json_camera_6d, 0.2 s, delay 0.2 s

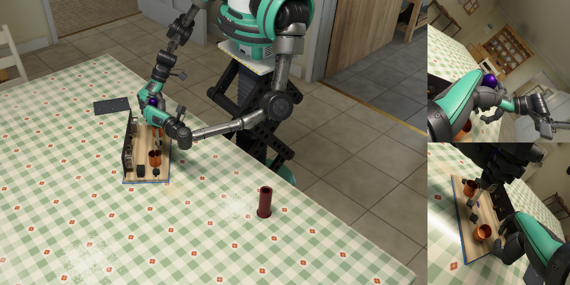R -233 -104 1679, 0 77 64, -66 48 -58, 4, tips 17 33 107, 18 61 108, 6 43 74, -10 40 66, -22 39 59. L -207 -165 1548, -5 -70 72, 99 6 13, 0, tips 36 -63 103, 20 -36 69, 5 -35 69, -9 -31 66, -21 -29 64. Base. Camera 1069, -1 -77 -63
{"right": {"position": [-0.233, -0.104, 1.679], "rotation": [0.750, 0.422, -0.509, -0.661, 0.477, -0.579], "gripper": 0.004, "thumb": [0.017, 0.033, 0.107], "index": [0.018, 0.061, 0.108], "middle": [0.006, 0.043, 0.074], "ring": [-0.010, 0.040, 0.066], "little": [-0.022, 0.039, 0.059]}, "left": {"position": [-0.207, -0.165, 1.548], "rotation": [0.129, -0.717, -0.686, 0.990, 0.057, 0.127], "gripper": 0.000, "thumb": [0.036, -0.063, 0.103], "index": [0.020, -0.036, 0.069], "middle": [0.005, -0.035, 0.069], "ring": [-0.009, -0.031, 0.066], "little": [-0.021, -0.029, 0.064]}, "base": [0.000, 0.000, 0.000]}

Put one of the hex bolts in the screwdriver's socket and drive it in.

{"right": {"position": [-0.233, -0.104, 1.679], "rotation": [0.750, 0.422, -0.509, -0.661, 0.477, -0.579], "gripper": 0.004, "thumb": [0.017, 0.033, 0.107], "index": [0.018, 0.061, 0.108], "middle": [0.006, 0.044, 0.074], "ring": [-0.010, 0.040, 0.066], "little": [-0.022, 0.039, 0.059]}, "left": {"position": [-0.209, -0.160, 1.551], "rotation": [0.130, -0.719, -0.683, 0.990, 0.058, 0.127], "gripper": 0.000, "thumb": [0.034, -0.065, 0.102], "index": [0.021, -0.046, 0.056], "middle": [0.005, -0.043, 0.058], "ring": [-0.010, -0.040, 0.051], "little": [-0.022, -0.039, 0.048]}, "base": [0.000, 0.000, 0.000]}
